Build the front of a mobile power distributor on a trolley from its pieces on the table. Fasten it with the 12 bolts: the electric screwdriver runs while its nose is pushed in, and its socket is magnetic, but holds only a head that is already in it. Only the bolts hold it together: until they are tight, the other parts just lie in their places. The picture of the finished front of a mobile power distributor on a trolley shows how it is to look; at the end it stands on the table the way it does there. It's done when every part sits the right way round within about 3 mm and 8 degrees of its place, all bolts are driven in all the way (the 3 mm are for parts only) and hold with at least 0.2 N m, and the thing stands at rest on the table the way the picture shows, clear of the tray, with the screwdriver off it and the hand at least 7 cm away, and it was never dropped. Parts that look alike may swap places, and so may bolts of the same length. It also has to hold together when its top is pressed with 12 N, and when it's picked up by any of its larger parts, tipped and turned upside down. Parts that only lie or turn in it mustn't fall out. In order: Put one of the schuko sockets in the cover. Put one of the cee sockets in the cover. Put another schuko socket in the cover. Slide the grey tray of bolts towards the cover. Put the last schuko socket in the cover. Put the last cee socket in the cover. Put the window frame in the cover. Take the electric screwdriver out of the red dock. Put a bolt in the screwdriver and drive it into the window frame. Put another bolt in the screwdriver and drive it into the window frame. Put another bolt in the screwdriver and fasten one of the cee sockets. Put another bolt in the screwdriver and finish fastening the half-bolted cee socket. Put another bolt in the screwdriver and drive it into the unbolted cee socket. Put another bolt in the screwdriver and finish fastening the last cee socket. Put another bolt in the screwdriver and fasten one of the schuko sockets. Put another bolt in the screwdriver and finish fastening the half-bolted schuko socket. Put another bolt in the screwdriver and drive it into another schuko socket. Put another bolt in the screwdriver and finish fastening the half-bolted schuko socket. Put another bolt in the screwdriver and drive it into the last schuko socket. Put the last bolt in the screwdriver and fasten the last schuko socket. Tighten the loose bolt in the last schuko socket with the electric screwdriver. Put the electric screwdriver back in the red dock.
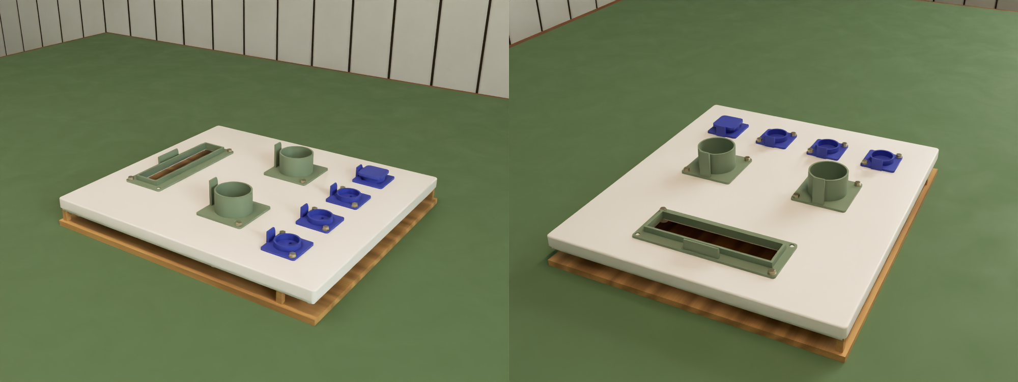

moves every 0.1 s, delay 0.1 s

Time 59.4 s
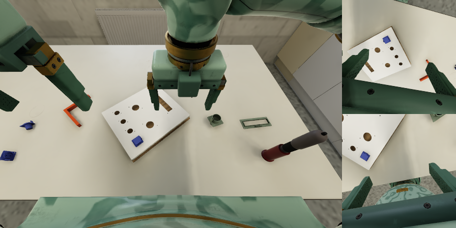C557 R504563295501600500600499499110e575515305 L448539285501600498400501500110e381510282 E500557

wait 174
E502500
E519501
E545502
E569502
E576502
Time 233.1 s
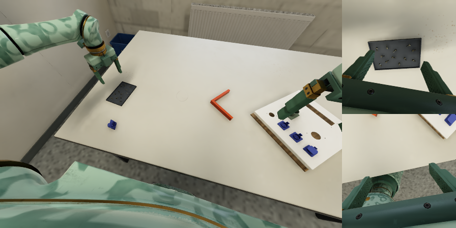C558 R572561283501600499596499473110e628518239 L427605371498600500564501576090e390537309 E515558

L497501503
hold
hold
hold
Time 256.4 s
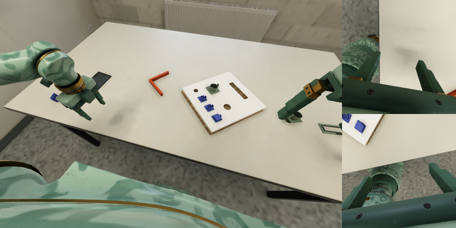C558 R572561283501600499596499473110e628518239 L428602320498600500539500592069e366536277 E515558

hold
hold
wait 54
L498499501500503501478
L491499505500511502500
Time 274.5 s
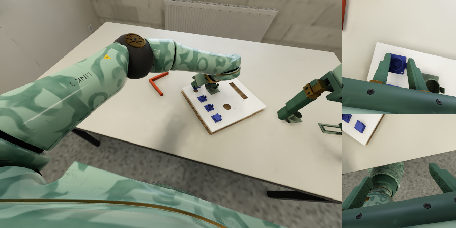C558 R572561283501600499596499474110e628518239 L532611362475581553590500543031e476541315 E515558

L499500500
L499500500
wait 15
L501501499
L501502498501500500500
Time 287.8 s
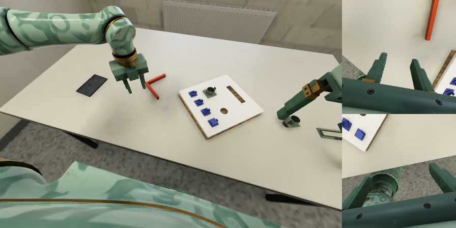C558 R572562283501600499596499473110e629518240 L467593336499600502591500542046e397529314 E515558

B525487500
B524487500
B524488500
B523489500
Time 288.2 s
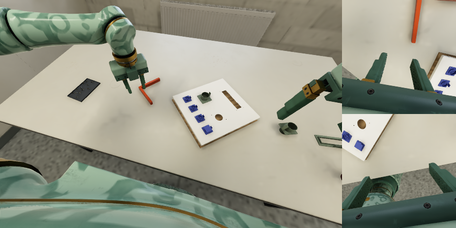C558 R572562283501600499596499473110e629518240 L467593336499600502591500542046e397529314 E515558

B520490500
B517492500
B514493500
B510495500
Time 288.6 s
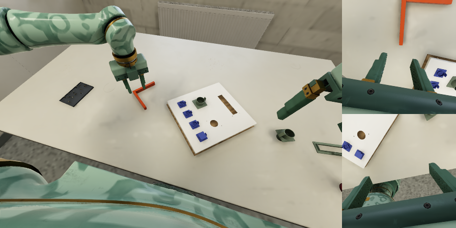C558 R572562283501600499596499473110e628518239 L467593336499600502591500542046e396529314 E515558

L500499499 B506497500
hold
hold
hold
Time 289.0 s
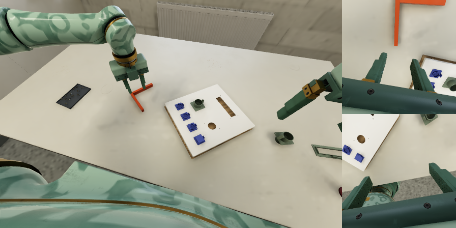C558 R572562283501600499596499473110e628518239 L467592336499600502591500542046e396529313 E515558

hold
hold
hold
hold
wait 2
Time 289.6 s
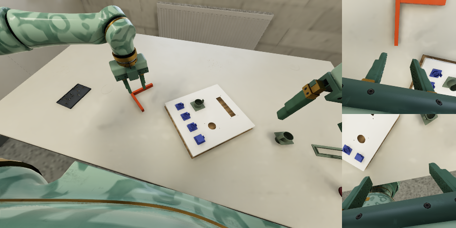C558 R572562283501600499596499473110e628518239 L467592336499600502591500542046e396529313 E515558

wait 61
R500500500500500500460
R506507502500502500500
R514516505500506500500
R522525508500509500500
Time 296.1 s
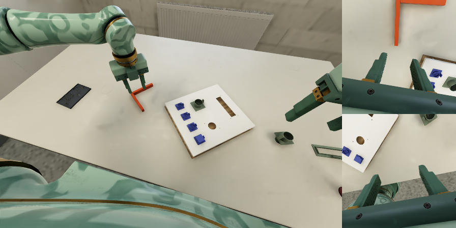C558 R575565284501600499595499470070e629520237 L467592336499600502591500542046e396529313 E515558

R528532511500511500500
R531537512500513500500
R533540512501514499500
R534542511501514499500
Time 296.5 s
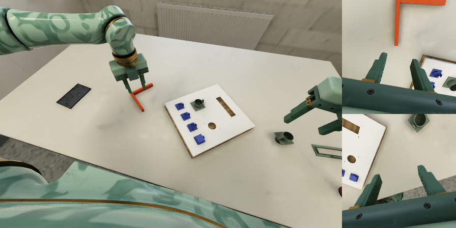C558 R588581289500600499588499453070e631528232 L467592336499600502591500542046e396529313 E515558

R534543510501515500500
R533542509501515500500
R531538509501513499500
R526532508501511499500
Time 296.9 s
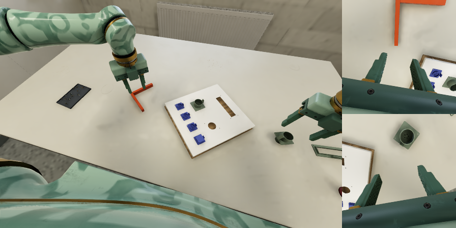C558 R602599294500600499576499435070e632534228 L467592336499600502591500542046e396529313 E515558

R521525506500509500500
R513515503500506500500
R504505501501502499500
hold
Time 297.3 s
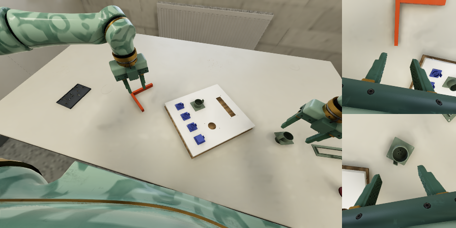C558 R608606296500600499570499429070e632536228 L467592336499600502591500542046e396529313 E515558

hold
hold
hold
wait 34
R503502501500499500484
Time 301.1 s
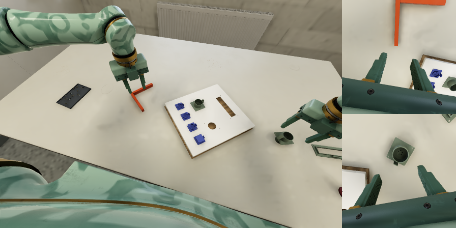C558 R608606296501600499570499429070e632536228 L467592336499600502591500542046e396529313 E515558

R508507503500497500500
R512511505500495500500
R513512505500495501500
R510509504500496500500
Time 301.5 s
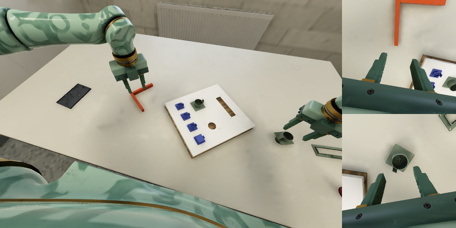C558 R612610297500600499575499433054e632538229 L467592336499600502591500542046e396529313 E515558

hold
R501501500
hold
hold
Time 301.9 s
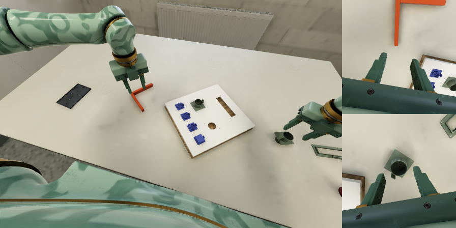C558 R613611298501600499576499435054e632538229 L467592336499600502591500542046e396529313 E515558

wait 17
R499500500
R499505500
R500510500
R500515499
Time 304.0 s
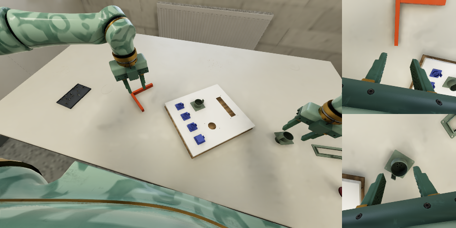C558 R613614298501600499576499435054e632539230 L467592336499600502591500542046e396529313 E515558

R500516499
R500515499
R500513500
R500510499
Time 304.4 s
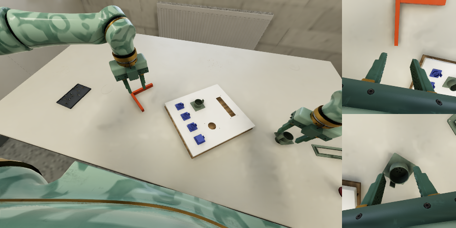C558 R613620298501600499576499435054e631541231 L467592336499600502591500542046e396529313 E515558

R500506500
hold
hold
R499499499500500501480
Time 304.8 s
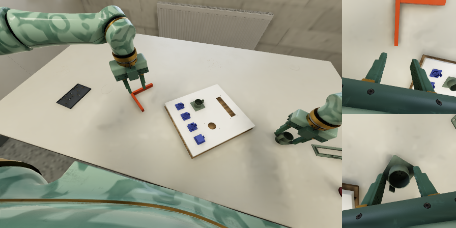C558 R613622298501600499576499435054e631542231 L467592336499600502591500542046e396529313 E515558

hold
hold
R500500500
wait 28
R500499500
R498492500501502499500
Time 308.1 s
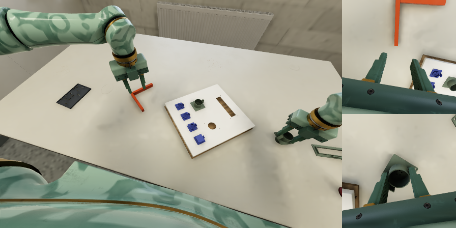C558 R613622298500600499576499435038e631542231 L467592336499600502591500542046e396529313 E515558

R495485500501505499500
R489478500501511500500
R483475502501518500500
R476474504501526500500
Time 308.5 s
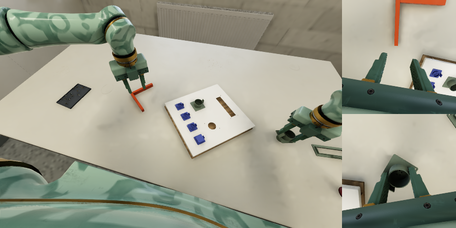C558 R610615299501600500567500426038e632540231 L467592336499600502591500542046e396529313 E515558

R470476505502532500500
R467480505502536501500
R466485505502538501500e496498516
R465490505502538501500
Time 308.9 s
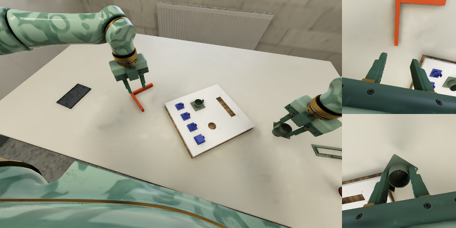C558 R597606301501600503524502403038e630539236 L467592336499600502591500542046e396529313 E515558

R465494506503538501500
R465498506503539502500
R465499506504539502500
R465500506504538502500
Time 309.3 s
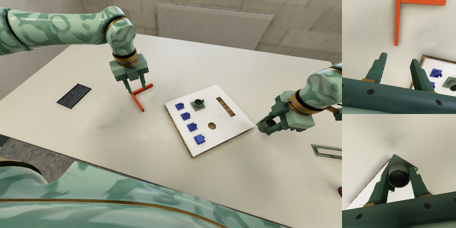C558 R583604305502600506467506406038e627542245 L467593336499600502591500542046e396529313 E515558

R465500506503538502500
R465500505503538503500
R465499505504538503500
R466500505504538503500
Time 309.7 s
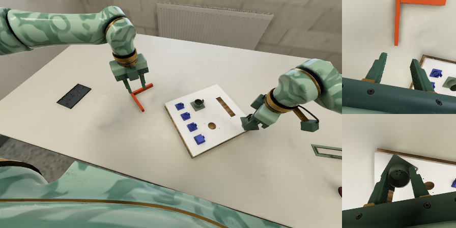C558 R568604307503599510421508439038e621547256 L467593336499600502591500542046e396529313 E515558

R466501506504538504500
R465502506505538504500e479511525
R465502505505538504500e478503525
R469502504504534504500e480497523
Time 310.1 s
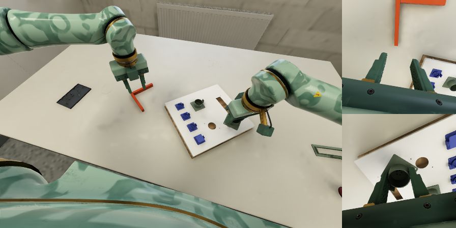C558 R553604310505599514401506492038e611551267 L467592336499600502591500542046e396529313 E515558

R474504503503529504500e483494519
R481508502503522504500e487496514
R487511502502515503500e491498509
R494512501501508501500
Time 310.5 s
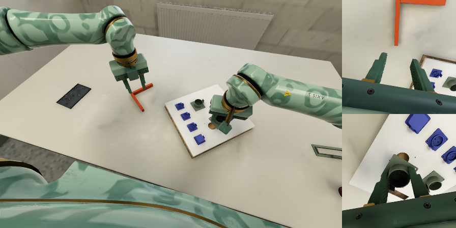C558 R543607311505598517405500531038e605550274 L467592336499600502591500542046e396529313 E515558

R498510500e498501501
R500506499
hold
R500500499
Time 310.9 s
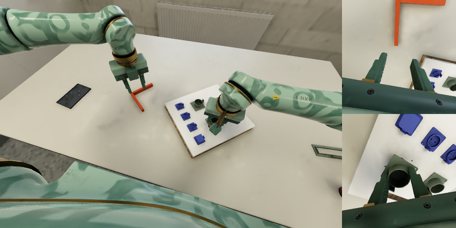C558 R543611312506598517406500535038e605550274 L467592336499600502591500542046e396529313 E515558

hold
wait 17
R500501500
R500502500500501500500
R500503500501501500500
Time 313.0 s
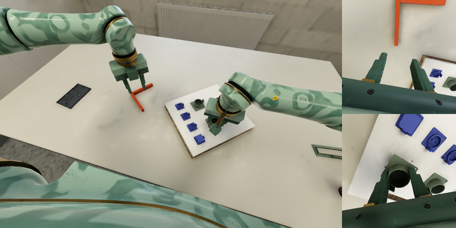C558 R542611312506598517407500536038e605551274 L467592336499600502591500542046e396529313 E515558

R500504500501501500500
R500503499
R500502499
R500501499
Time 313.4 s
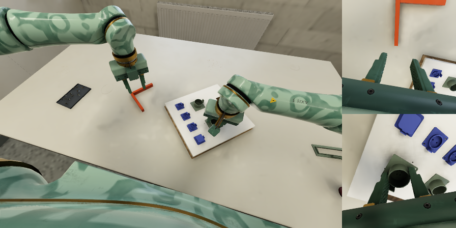C558 R543613311506598518407499536038e605552274 L467592336499600502591500542046e396529313 E515558

hold
R499500498
hold
R500500498499500500500
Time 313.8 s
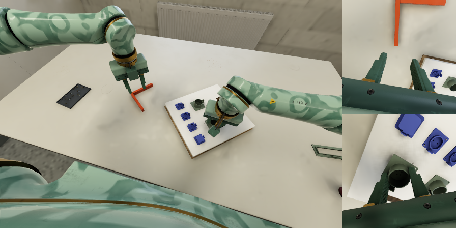C558 R542613311506598518407499536038e605552274 L467592336499600502591500542046e396529313 E515558

R500499499498500501500
R500500500497500501500
R500500500496500501500
R500500500496500501500
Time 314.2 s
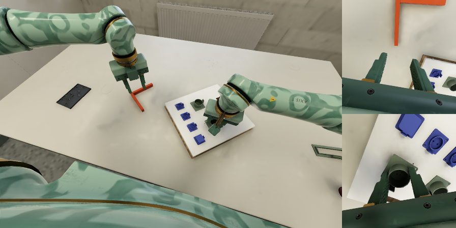C558 R542614311505599513407500536038e604552274 L467592336499600502591500542046e396529313 E515558

R500500500496500502500
R500501500496500502500
R500501500496500502500
R500501501496500501500
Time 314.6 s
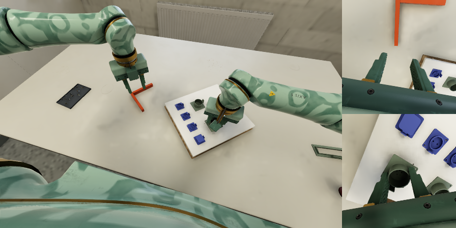C558 R543614311502600507407500536038e604552274 L467592336499600502591500542046e396529313 E515558

R501502501496500502500
R501503501496500502500
R501504501
R500504500499500500500
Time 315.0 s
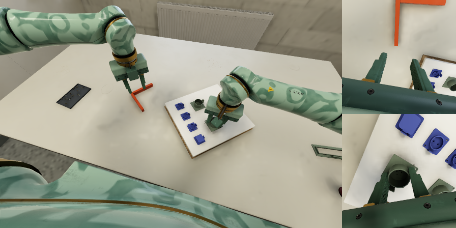C558 R543616312500600502407499536038e604553274 L467592336499600502591500542046e396529313 E515558

R500504500
R500505500
R500505500
R500505500
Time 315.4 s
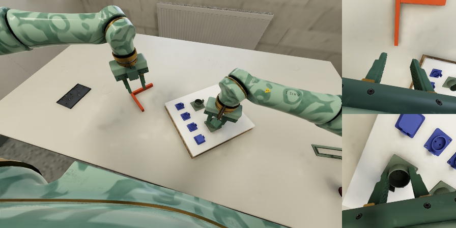C558 R543618312500600501407500536038e603555274 L467592336499600502591500542046e396529313 E515558

R500505500
R500504500
R500502500
R500502500
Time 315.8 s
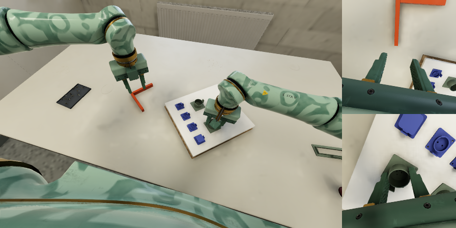C558 R543620312500600501407500536038e603556274 L467592336499600502591500542046e396529313 E515558

R500502500
R500503500
R500504499
R500505499
R500500500
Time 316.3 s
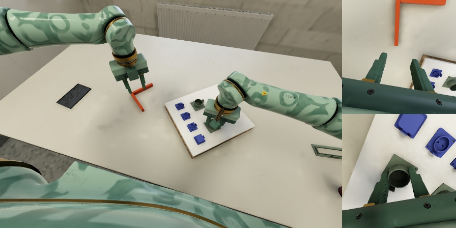C558 R543620312500600502407500536038e603556274 L467592336499600502591500542046e396529314 E515558

hold
hold
hold
hold
hold
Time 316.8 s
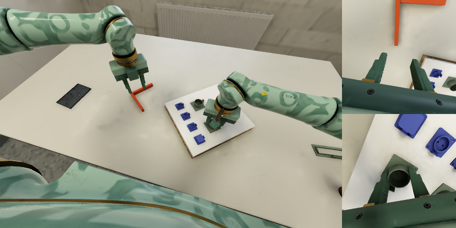C558 R543620312500600502407500536038e603556274 L467592336499600502591500542046e396529313 E515558

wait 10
R500500500500500500515
hold
hold
hold
hold
hold
hold
R500499499
hold
hold
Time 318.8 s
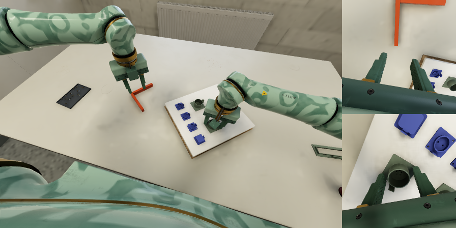C558 R543620312500600501407500536053e603556274 L467592336499600502591500542046e396529313 E515558

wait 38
E498500
E483500
E460500
E442500
E443500
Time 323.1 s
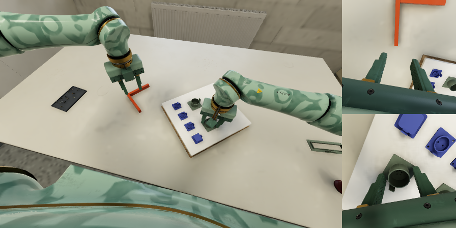C558 R535620316500600501404500528053e599556283 L457592333499600502586500550046e389529304 E510558

hold
hold
hold
hold
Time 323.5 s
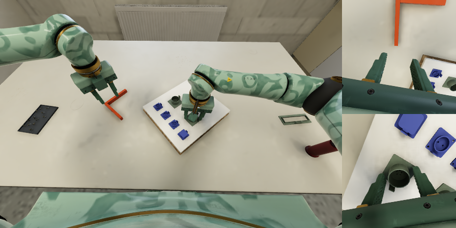C558 R522620321500600501401500512053e590556299 L442592325499600502577500564046e379529285 E500558

hold
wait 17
R500495499
R500488499
R503481500
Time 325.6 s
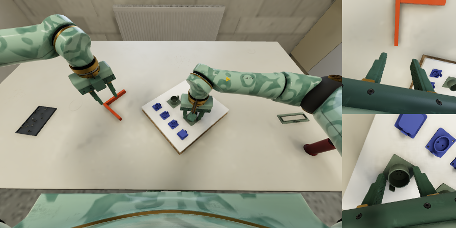C558 R521619321500600502401500511053e590554300 L442592325499600502577500564046e379529285 E500558

R509476501
R519475502500500500517
R529478504
R539483505
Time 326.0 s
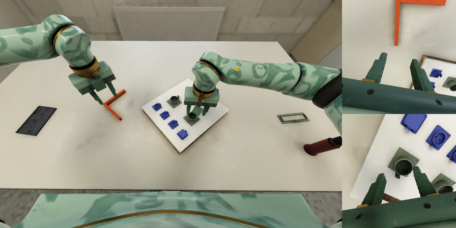C558 R527609322500600502401499511069e597548298 L442592325499600502577500564046e379529285 E500558

R548488506
R553492507
R555496507
R554498507
